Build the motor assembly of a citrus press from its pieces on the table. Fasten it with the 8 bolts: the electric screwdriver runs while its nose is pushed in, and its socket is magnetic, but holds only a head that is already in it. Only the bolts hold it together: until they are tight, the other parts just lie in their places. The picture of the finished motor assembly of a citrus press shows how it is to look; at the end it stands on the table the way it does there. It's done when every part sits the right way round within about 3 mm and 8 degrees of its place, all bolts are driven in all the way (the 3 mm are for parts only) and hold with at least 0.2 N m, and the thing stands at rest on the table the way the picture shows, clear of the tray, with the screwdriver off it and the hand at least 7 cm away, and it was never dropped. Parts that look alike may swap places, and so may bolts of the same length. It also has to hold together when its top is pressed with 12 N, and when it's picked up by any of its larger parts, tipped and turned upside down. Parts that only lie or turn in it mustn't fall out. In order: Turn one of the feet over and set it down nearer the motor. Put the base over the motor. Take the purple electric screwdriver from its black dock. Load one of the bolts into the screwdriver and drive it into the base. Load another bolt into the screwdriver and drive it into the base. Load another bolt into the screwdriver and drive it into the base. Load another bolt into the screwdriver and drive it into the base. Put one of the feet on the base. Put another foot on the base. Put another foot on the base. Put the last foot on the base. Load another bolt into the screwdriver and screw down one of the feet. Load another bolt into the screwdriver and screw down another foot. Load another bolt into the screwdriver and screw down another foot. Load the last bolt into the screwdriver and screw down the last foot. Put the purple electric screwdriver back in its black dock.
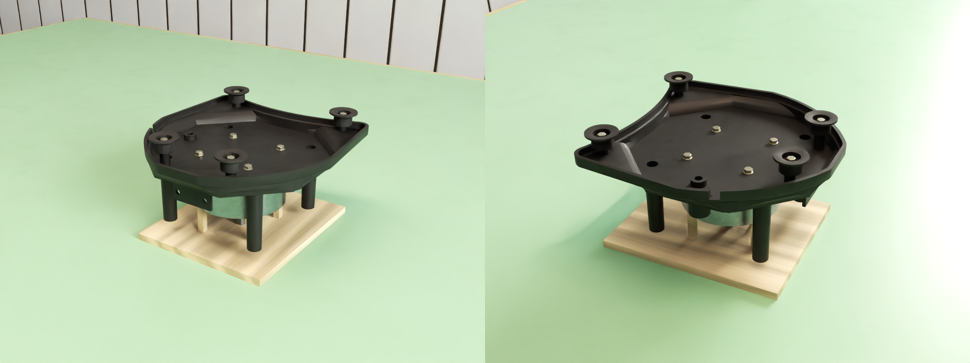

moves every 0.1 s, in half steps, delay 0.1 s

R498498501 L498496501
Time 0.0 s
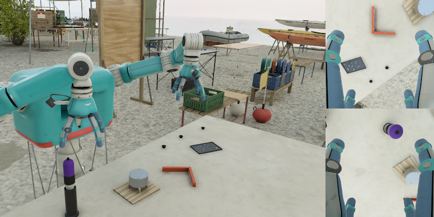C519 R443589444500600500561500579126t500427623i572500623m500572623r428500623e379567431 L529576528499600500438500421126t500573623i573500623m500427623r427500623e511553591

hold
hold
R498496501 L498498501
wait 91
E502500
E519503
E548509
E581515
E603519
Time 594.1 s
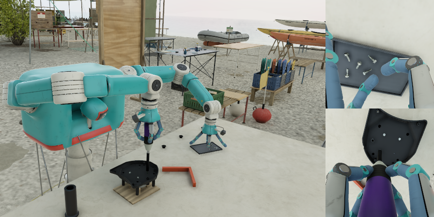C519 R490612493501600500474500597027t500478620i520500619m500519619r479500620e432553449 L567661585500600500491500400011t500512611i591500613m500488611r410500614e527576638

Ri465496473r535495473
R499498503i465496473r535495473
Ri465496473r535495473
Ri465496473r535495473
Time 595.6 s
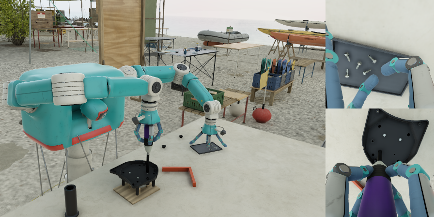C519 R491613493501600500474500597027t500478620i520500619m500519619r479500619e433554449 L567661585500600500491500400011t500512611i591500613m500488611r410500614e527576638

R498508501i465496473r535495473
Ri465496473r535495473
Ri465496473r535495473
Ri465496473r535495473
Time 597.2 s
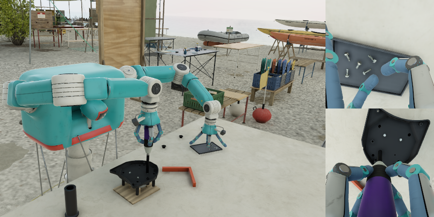C519 R491614493501600500474500597027t500478620i520500619m500519619r479500619e433555449 L567661585500600500491500400011t500512611i591500613m500488611r410500614e527576638

Ri465496473r535495473
Ri465496473r535495473
Ri465496473r535495473
R498504501i465496473r535495473
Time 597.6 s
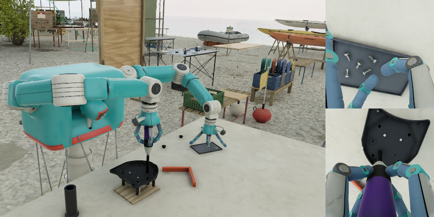C519 R491614493501600500474500597027t500478620i520500619m500519619r479500619e433555449 L567661585500600500491500400011t500512611i591500613m500488611r410500614e527576638

Ri465496473r535495473
Ri465496473r535496473
R498506501i465496473r535496473
Ri465496473r535496473
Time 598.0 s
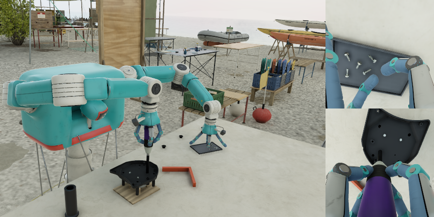C519 R491615493501600500474500597027t500478620i520500619m500519619r479500619e433555449 L567661585500600500491500400011t500512611i591500613m500488611r410500614e527576638

R498504501i465496473r535496473
Ri465496473r535496473
Ri465496473r535496473
Ri465496473r535496473
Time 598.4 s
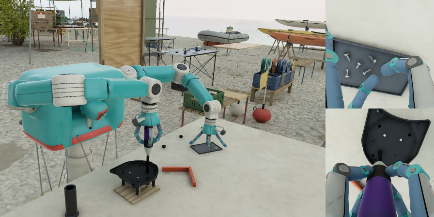C519 R491615493501600500474500597027t500478620i520500619m500519619r479500619e433555449 L567661585500600500491500400011t500512611i591500613m500488611r410500614e527576638

R498504501i465496473r535496473
Ri465496473r535496473
Ri465496473r535496473
R498506501i465496473r535496473
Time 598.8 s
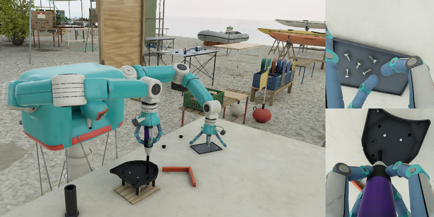C519 R491615493501600500474500597027t500478620i520500619m500519619r479500619e433555449 L567661585500600500491500400011t500512611i591500613m500488611r410500614e527576638

Ri465496473r535496473
Ri465496473r535496473
Ri466496473r535496473
Ri466496473r535496473
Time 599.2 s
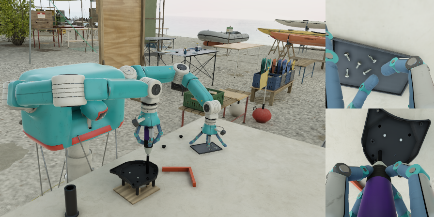C519 R491615493501600500474500597027t500478620i520500619m500519619r479500619e433555449 L567661585500600500491500400011t500512611i591500613m500488611r410500614e527576638

Ri466496473r535496473
Ri466496474r535496474
Ri466496474r535496474
Ri466496474r535496474
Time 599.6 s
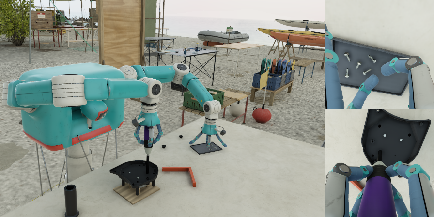C519 R491615493501600500474500597027t500478620i520500619m500519619r479500619e433555449 L567661585500600500491500400011t500512611i591500613m500488611r410500614e527576638

R498506501i466496474r535496474
Ri466496474r535496474
R499504498i466496474r535496474
Ri466496474r535496474
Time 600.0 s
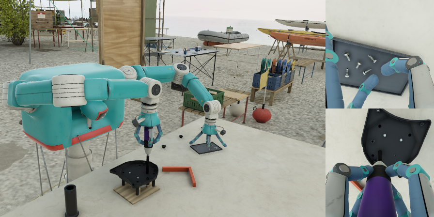C519 R491615493501600500474500597027t500478620i520500619m500519619r479500619e433555449 L567661585500600500491500400011t500512611i591500613m500488611r410500614e527576638

R498504501i466496474r535496474
Ri466496474r535496473
Ri466496474r535496473
Ri466496474r535496474
